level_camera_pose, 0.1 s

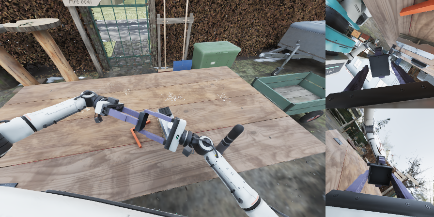R -79 383 281, -92 -14 36, 34 -74 59, 79. L -101 379 290, 93 14 -35, 18 66 73, 84. Base. Head 9 47. Camera 587, 0 73 68, 100 0 0
R480596320408486536534426559079 L475595322593514465518566573084 B500500500 E500500

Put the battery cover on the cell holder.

R480596320408486536534426559076 L476595322
